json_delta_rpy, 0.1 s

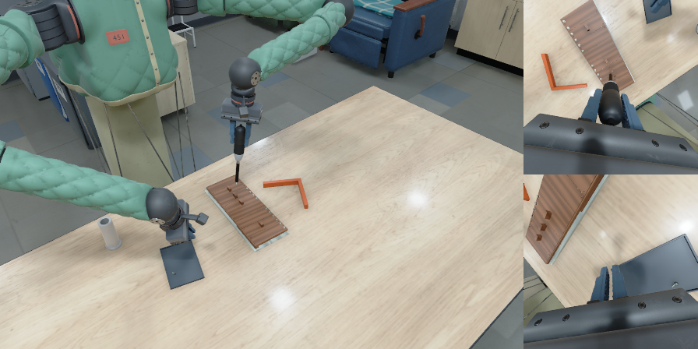R 681 -151 821, -17 37 -91, 77 -52 -36, 7. L 596 98 989, 1 -16 -99, -74 -66 10, 32. Base. Camera 1422 -449 1693, -61 46 -65, 62 78 -2

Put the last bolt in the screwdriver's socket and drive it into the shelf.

{"right": {"position": {"x": 6.1, "y": -11.8, "z": 0.2}, "rotation": {"roll": -5.0, "pitch": 2.4, "yaw": -4.0}, "grip": 0.08}, "left": {"position": {"x": -3.9, "y": 3.3, "z": -4.3}, "rotation": {"roll": 2.7, "pitch": 0.4, "yaw": 5.9}, "grip": 0.00}}
